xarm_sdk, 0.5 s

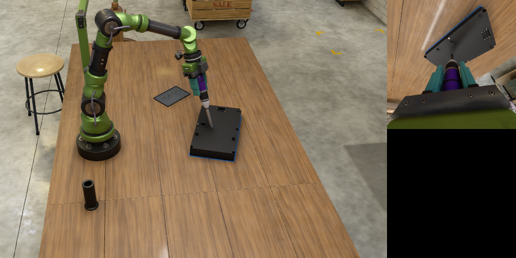R 404 54 968, 21 -21 -95, 71 70 0, 39. Camera 143 -1389 1902, 13 78 -61, 99 -14 3
arm.set_servo_cartesian([403.7, 54.1, 967.8, -179.9, 17.6, 134.8])
arm.set_gripper_position(352)

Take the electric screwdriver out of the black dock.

arm.set_servo_cartesian([394.5, 38.8, 992.5, -179.9, 17.5, 131.8])
arm.set_gripper_position(268)
